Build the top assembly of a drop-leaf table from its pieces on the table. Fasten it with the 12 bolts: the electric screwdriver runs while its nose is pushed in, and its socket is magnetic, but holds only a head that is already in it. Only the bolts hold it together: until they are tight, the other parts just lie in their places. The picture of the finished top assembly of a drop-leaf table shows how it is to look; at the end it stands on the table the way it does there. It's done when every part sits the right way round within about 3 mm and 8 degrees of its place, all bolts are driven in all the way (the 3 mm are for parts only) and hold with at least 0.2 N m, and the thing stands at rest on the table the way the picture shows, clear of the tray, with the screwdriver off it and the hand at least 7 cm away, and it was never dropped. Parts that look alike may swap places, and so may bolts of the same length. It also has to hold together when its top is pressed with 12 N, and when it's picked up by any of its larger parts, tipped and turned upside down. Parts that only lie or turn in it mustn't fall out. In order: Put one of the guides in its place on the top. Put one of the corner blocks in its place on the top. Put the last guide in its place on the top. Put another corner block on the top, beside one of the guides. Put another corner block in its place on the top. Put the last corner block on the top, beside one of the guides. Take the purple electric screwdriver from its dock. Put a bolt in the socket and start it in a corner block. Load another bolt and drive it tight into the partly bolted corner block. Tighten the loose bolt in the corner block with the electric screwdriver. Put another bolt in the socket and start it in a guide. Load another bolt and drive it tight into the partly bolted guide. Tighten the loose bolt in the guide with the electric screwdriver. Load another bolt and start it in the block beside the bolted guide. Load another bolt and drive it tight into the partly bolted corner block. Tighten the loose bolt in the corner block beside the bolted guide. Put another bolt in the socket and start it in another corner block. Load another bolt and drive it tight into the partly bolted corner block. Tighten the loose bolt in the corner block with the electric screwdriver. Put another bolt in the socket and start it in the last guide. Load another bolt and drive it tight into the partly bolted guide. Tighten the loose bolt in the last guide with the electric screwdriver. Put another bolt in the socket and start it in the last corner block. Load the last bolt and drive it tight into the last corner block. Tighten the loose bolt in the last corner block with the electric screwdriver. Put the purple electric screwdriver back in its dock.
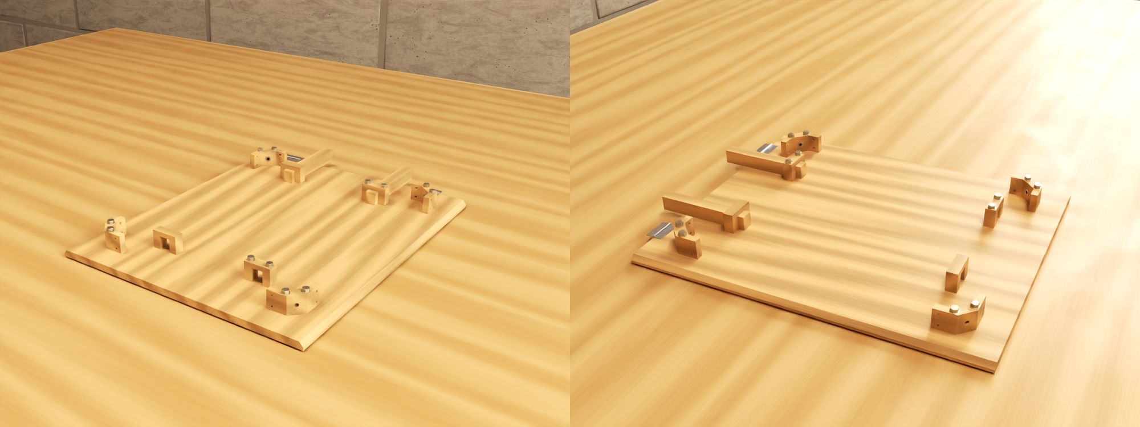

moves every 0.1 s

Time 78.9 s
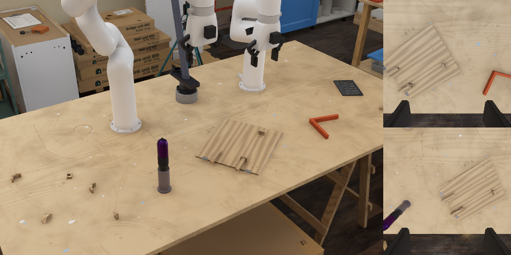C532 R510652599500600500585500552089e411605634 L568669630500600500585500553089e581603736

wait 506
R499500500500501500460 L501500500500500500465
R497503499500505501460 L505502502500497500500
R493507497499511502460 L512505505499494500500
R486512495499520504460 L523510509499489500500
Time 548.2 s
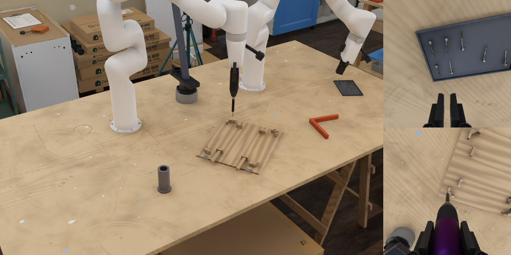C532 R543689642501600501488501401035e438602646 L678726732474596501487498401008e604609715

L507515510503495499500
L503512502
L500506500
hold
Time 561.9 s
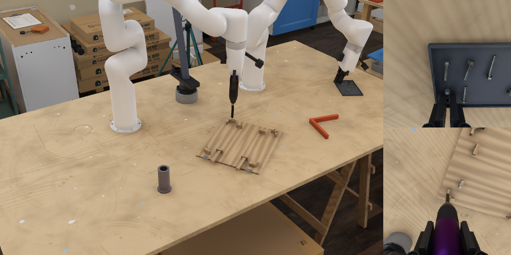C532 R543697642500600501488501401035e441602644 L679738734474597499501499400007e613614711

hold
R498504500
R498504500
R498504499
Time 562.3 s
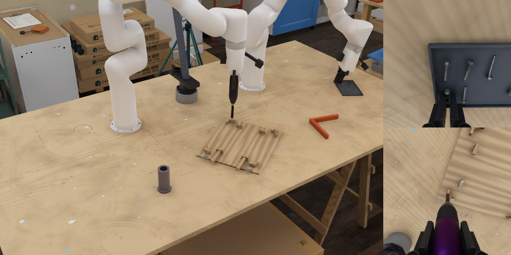C532 R543697642501600501488501401035e441602645 L679738734474597499501499400007e613614711

hold
R499505498
hold
R500504499
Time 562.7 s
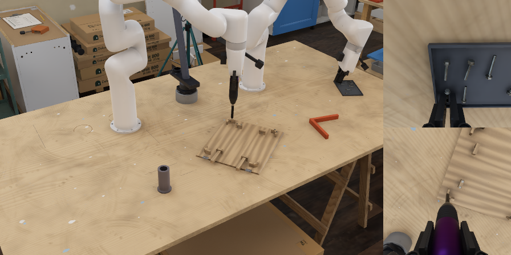C532 R543697642500600502488502401035e441602644 L679738734474597499501499400007e613614711

L499501500501499500495
R499504500
R498504501
hold
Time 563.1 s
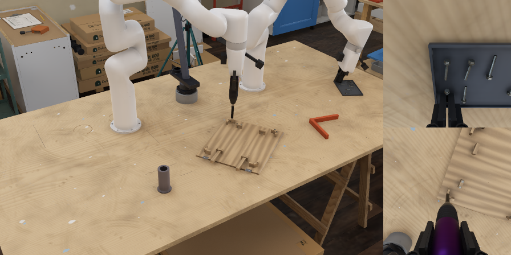C532 R543697642500600501488501401035e441602644 L679738733475597499502500400003e613614711

L500501501
hold
hold
hold
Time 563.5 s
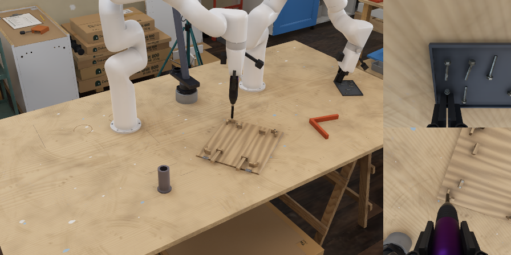C532 R543697642500600501488501401035e441602644 L679738734474597499502500400002e613614711

hold
hold
hold
hold
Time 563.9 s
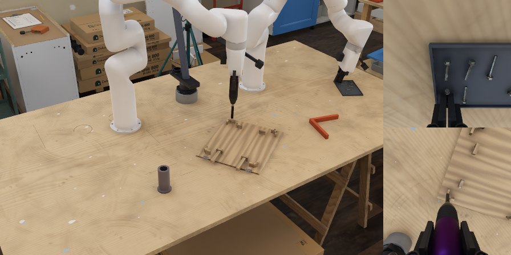C532 R543697642500600501488501401035e441602644 L679738734474597499502500400002e613614711

hold
hold
hold
hold
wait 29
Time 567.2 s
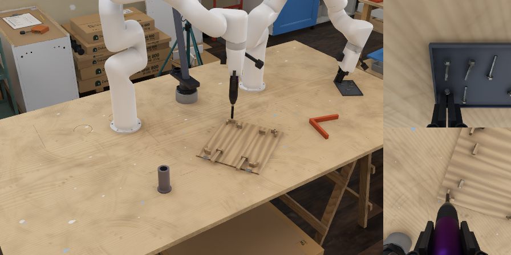C532 R543697642500600501488501401035e441602644 L679738734474597499502500400002e613614711

R499502500 L500495500
R499501500 L499489499499501500500
L500481491498504500500
R499501500 L501478480496508500500
